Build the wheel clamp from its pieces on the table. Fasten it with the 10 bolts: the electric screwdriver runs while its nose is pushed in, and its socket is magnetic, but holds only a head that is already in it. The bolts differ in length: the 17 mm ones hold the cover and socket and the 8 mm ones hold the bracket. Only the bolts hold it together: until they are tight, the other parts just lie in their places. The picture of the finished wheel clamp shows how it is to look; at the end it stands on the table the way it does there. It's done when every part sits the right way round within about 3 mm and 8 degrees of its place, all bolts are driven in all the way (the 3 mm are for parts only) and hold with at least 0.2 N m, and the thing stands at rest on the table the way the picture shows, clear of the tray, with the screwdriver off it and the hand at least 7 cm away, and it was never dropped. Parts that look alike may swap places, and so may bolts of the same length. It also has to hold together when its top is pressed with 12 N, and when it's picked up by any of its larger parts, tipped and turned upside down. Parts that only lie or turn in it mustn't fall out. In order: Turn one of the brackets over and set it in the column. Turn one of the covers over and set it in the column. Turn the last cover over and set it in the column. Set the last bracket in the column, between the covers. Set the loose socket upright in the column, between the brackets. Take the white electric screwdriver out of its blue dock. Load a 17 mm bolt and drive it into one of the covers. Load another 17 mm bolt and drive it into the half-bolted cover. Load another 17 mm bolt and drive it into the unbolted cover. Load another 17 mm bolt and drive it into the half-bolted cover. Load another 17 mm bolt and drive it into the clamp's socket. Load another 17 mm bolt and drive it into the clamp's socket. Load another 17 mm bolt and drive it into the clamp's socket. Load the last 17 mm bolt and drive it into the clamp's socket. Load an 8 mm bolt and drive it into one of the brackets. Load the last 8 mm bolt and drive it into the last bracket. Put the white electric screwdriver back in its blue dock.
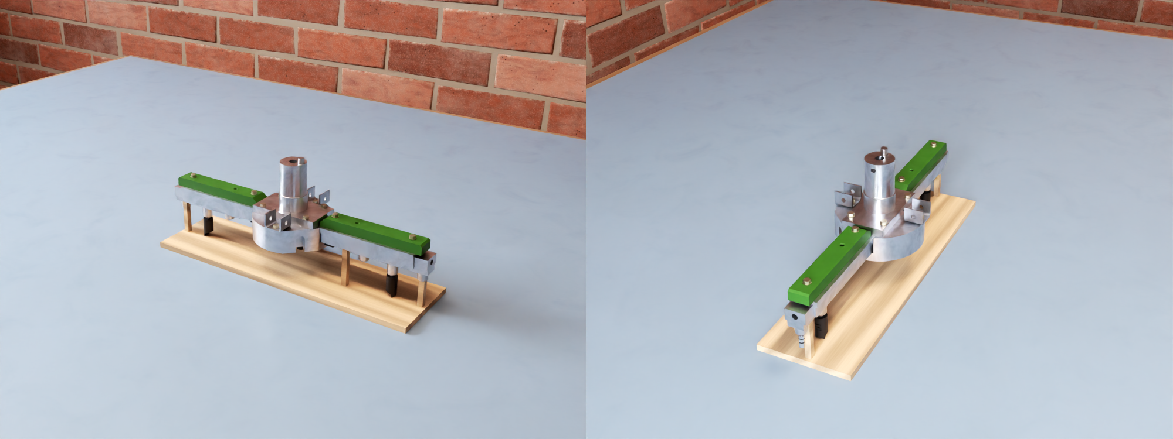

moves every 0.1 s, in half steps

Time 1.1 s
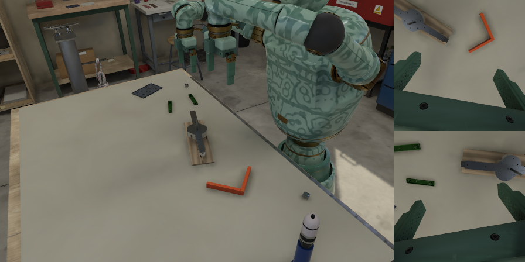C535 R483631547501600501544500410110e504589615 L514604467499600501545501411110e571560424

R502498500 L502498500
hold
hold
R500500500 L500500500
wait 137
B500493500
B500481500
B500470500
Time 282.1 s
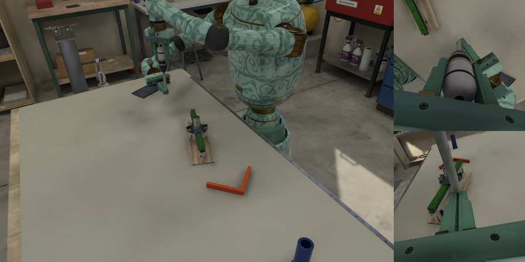C535 R460661549543518412410500456002e468643663 L459622551501600500409501541036e515587509

L502496500502500500500
hold
hold
R502500502
hold
R502500500
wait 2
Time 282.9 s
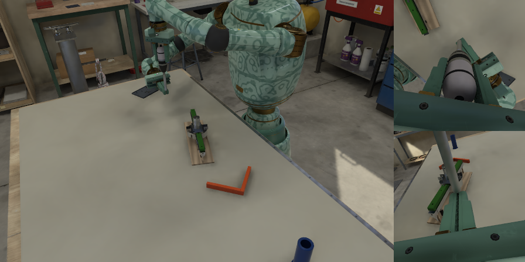C535 R460661550543518412410500456002e468643663 L459622551501600501409501541036e515587509

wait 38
R502500500500500500514
R502500500500500500508
hold
hold
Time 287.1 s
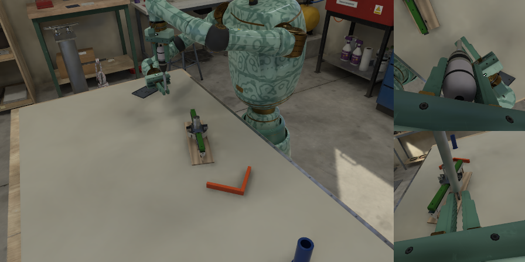C535 R460661550543518412410500456009e468643663 L459622551501600501409500541036e515587509

R498500508502500500500
R489504524504500502500
R477512543514500506500
R464524563530500513500
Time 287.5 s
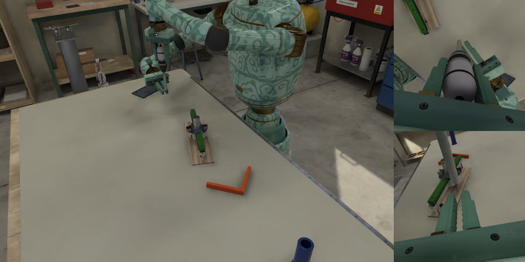C535 R457663555543523413410501456009e468641667 L459622551501600501409500541036e515587509

R456532577544500517500 L506494500
R454534585549500521500 L516486496500504500500
R452532587553500524500 L534488489500510500500
R451532589553500524500 L563510480500516500500
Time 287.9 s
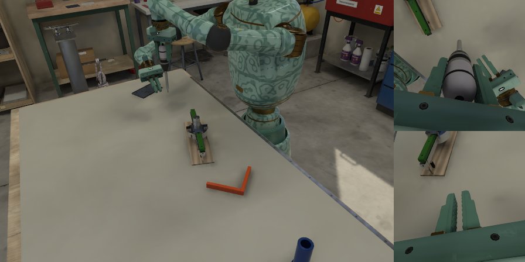C535 R447671573537557427410503457009e464628674 L462621550501600501410500544036e516586505

R449532591553500524500 L583532472500520500500
R449532593555500524500 L589542469500522498500
R447530593555502524500 L585544470500522498500
R447530593553502524500 L575544476500520498500
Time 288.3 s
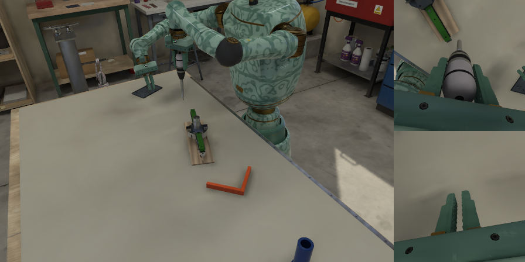C535 R435678594524586455409504459009e463617677 L480629544500600500418500558036e524595489

R447528593553502524500 L557542482500514498500
R445526592553502526500 L530538491500508498500
R445524594553500526500 L510530498
R445522594555502526500e489472480 L502514500
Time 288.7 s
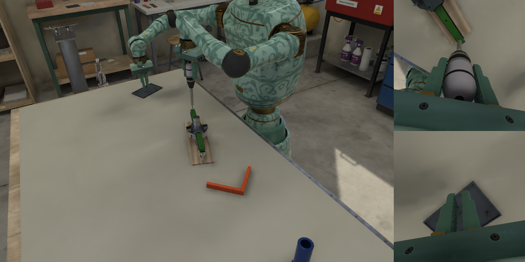C535 R423684615507599492407503462009e461612675 L488638541501600500422500563036e528601484

R448524587551502525500
R458528571541500521500
R471532551530500515500
R485534524
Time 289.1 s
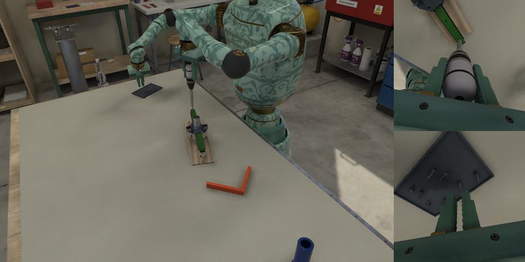C535 R414690631492597522407501464009e459610671 L488639541501600500422500563036e528601483

R496528506
R500514500502500502500
hold
hold
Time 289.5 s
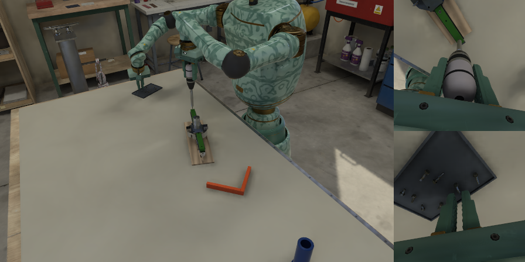C535 R413694632491597524407500464009e459612670 L488639541501600500422500563036e528601483

hold
hold
hold
hold
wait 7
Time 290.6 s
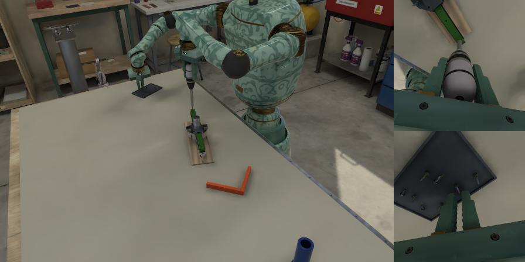C535 R413694632491597524407500464009e459612670 L488639541501600500422500563036e528601484

hold
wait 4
L502498502
L502500502
L502504500
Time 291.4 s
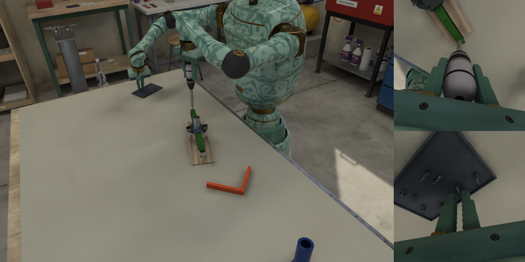C535 R413694632491597524407500464009e459612670 L488639541501600500422500563036e528602484

L502506500
L504506500
hold
R502498500
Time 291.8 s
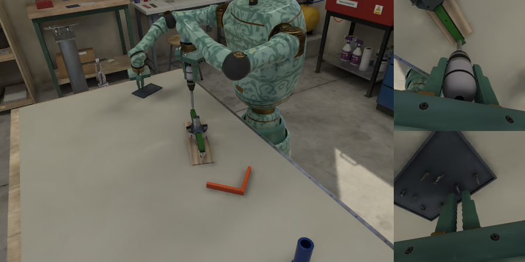C535 R413694632491597524407500464009e459612670 L488641541501600500422500563036e528603483

hold
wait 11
L500502500
L500506500
L502506500
